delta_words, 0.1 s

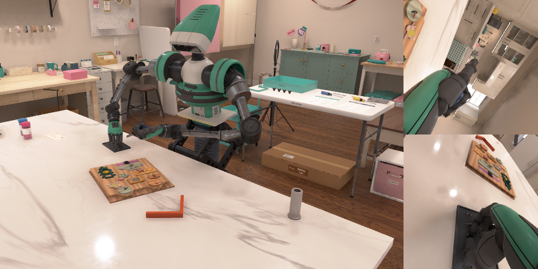R -430 714 1788, 2 100 -5, 31 -5 -95, 3, tips 17 34 106, 18 61 108, 6 43 74, -10 40 66, -22 39 60. L -274 442 1415, -67 -73 -12, 47 -55 69, 0, tips 66 -95 79, 21 -40 77, 5 -39 76, -11 -35 72, -29 -43 74. Base. Camera 713, 1 34 94, 100 -2 0

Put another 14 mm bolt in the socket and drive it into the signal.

R down 3 away 1 close 2t500502500i500498500m500501500r500500500l500500500 L up 1 tipaway 0t499500500i500499495m500498495r500498495l500500498
